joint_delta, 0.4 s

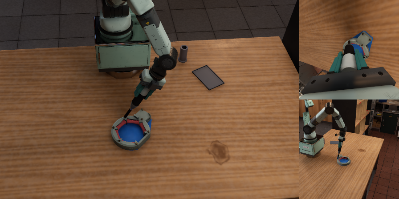R joints -4 39 29 121 -54 54 73, 363 54 176, 1 -45 -90, -1 90 -45, 36. Camera 1486 -97 1429, -65 11 -75, 12 99 4

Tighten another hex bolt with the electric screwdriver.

R603427557544568419403490
